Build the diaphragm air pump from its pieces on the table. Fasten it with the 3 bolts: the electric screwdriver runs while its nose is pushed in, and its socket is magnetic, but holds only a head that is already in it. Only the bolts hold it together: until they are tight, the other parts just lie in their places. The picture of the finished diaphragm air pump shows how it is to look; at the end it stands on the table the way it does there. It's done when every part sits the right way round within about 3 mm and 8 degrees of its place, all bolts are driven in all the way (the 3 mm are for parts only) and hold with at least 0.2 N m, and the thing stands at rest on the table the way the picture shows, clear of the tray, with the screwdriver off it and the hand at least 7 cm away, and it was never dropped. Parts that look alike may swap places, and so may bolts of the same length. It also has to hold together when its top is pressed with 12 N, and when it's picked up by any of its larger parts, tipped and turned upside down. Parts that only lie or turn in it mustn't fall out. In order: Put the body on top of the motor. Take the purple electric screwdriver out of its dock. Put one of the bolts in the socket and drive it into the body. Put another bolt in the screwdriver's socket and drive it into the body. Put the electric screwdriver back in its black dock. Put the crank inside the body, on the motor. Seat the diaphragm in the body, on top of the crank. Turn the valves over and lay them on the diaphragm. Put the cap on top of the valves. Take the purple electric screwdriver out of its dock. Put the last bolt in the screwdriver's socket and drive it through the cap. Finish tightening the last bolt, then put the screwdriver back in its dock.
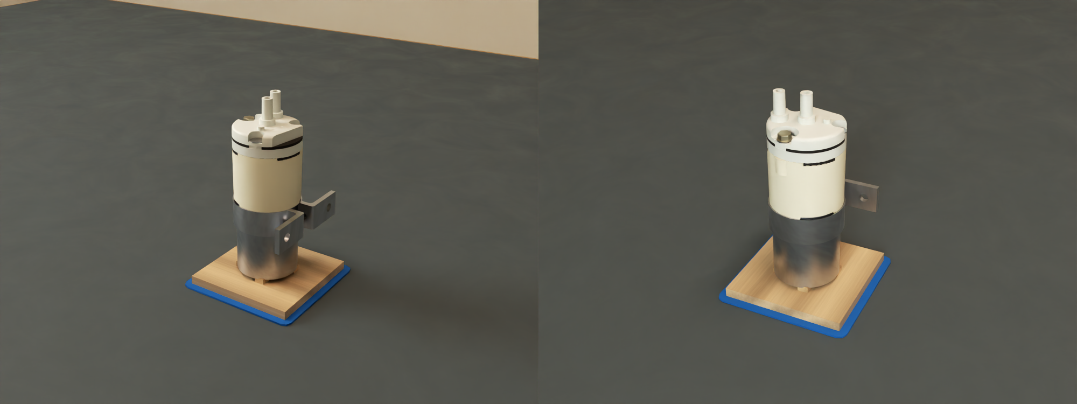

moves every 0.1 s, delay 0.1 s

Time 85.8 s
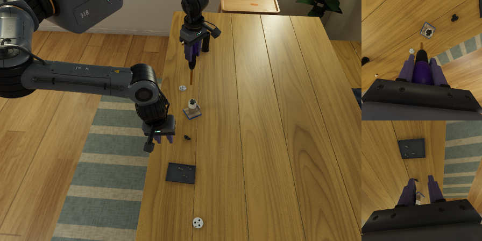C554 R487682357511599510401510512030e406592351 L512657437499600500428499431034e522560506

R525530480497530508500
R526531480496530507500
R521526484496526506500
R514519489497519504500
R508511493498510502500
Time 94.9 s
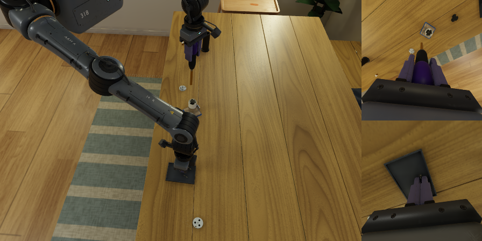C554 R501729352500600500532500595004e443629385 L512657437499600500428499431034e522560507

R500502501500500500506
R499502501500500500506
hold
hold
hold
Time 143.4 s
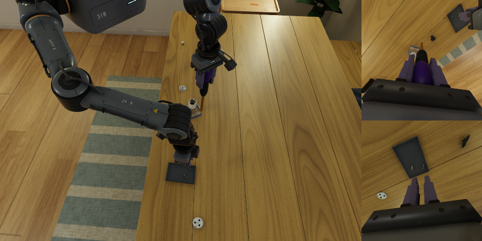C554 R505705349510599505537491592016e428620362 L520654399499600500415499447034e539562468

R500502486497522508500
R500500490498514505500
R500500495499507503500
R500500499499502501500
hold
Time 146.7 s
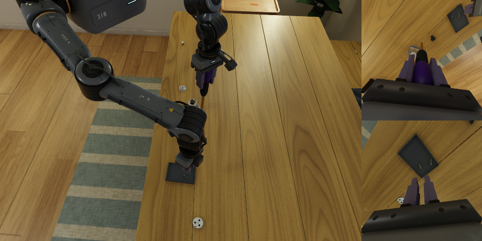C554 R506706344500600500563500578016e442618370 L521654399499600500415499447034e539562468

B507508500
hold
hold
hold
hold
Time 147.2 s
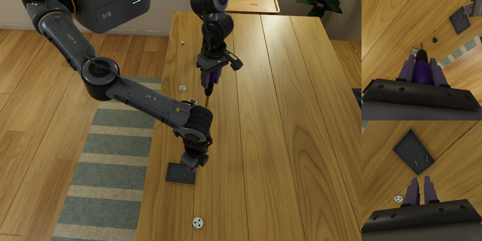C554 R509706344500600500563500578016e446618370 L525654399499600500415499447034e543562468

hold
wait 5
R496500500500498500500
R489500499500493500500
R486500499500492500500
R492500500
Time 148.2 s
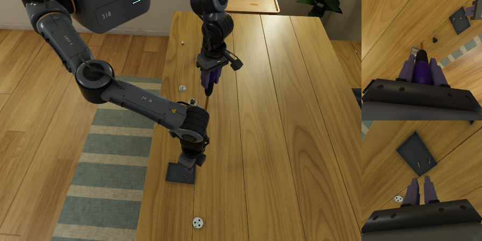C554 R506706343500600500558500582016e442619368 L525654399499600500415499447034e543562468

hold
R501500500
hold
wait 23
R500502500500500500494
R500514499
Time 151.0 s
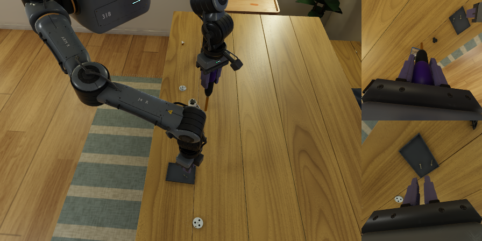C554 R505706343500600500556500583016e440619366 L525654399499600500415499447034e543562468

R499528498
R498534498
R498532497500499500500
R499519498
hold
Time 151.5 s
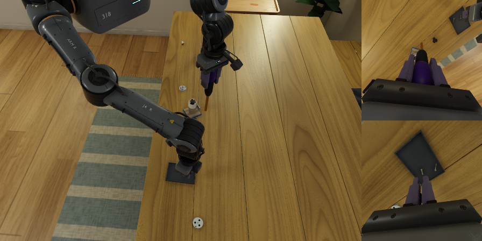C554 R504720342500600501556500583009e443625371 L525654399499600500415499447034e543562468

hold
hold
R501500500
hold
hold
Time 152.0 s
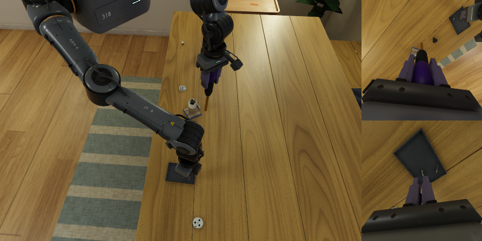C554 R504721342500600500556500583009e444626372 L525654399499600500415499447034e543562468

hold
R500500500
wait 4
R500501500
R500503500
R501506501
R501509502500501500500
R501511502
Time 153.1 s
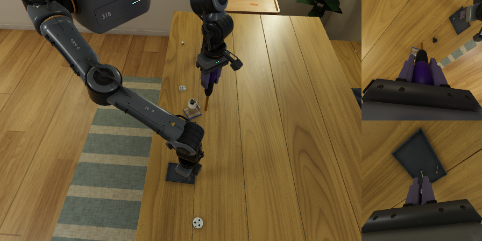C554 R505723343500600500556500583009e445627373 L525654399499600500415499447034e543562468

R502511502
R502509501
R501507501
R500505500
R500503500
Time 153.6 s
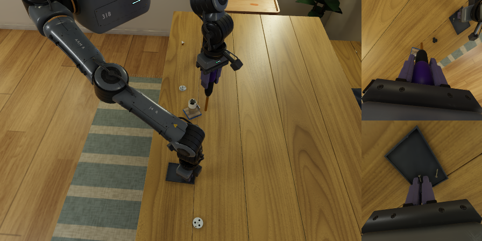C554 R505728344500600501556500583009e448629377 L525654399499600500415499447034e543562468

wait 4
R500501500
R500501500500500500497
hold
hold
R500501500500500500506
R500501500500500500497
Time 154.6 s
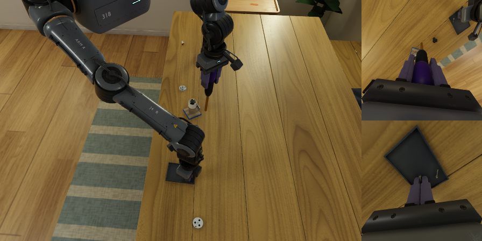C554 R505729343500600500556500583003e448630377 L525654399499600500415499447034e543562468

hold
hold
R500501500500500500497
hold
R500500500
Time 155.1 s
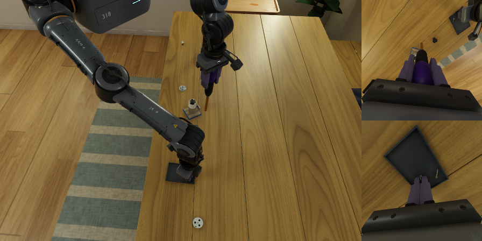C554 R505729343500600501556500583002e448630377 L525654399499600500415499447034e543562468

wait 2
R500500500500500500506
hold
R500498500
R500489500
R499479499
R499475499
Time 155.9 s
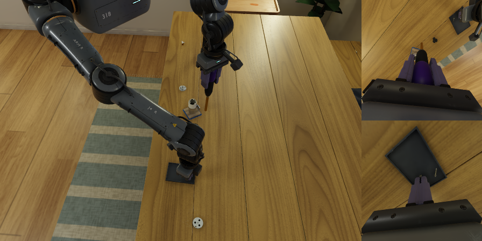C554 R505725344500600500556500583002e447629375 L525654399499600500415499447034e543562468

R500477501
R501486501
hold
hold
R500500500
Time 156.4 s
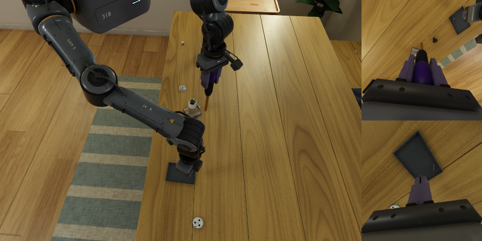C554 R505718344500600501556500583002e442625370 L525654399499600500415499447034e543562468

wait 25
R500497500 L500499499
R501491500500498499500 L499499498
R501488502500492497500 L498500497
R501490506499484494500 L498501496499500500500
R500494509498477492500 L497501496
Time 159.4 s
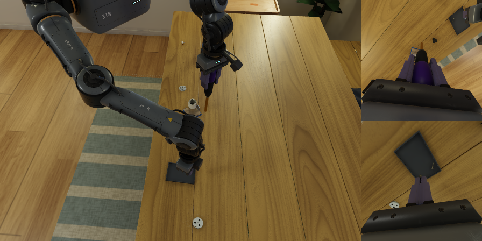C554 R505714344502600500552499586002e439624368 L524654398499600500415499447034e543562467

R501498511497472490500 L496501496
R502500512496471489500 L497501495499500501500
R502500513495471489500 L498501495
R502499513493471489500e472498489 L498500495
R502499513492472489500 L497500495
